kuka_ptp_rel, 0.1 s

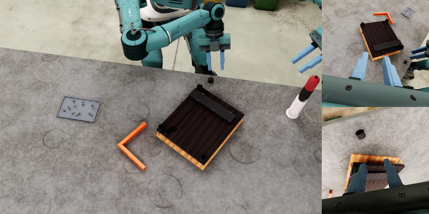R joints 91 16 -87 118 -115 100 -53, 410 -9 877, 47 -4 -88, 43 88 19, 35. L joints 99 24 -70 36 -54 94 -68, 620 142 1060, 1 -79 -61, -100 -1 -1, 29. Torso joints 262. Base. Camera 1080 -486 1830, -50 19 -84, 35 94 0

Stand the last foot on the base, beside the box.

R: PTP_REL {A1 3.07, A2 -4.56, A3 -6.47, A4 0.36, A5 -0.85, A6 0.13, A7 3.81}
L: PTP_REL {A1 -0.02, A2 0.10, A3 0.01, A4 0.25, A5 0.00, A6 -0.08, A7 0.11}
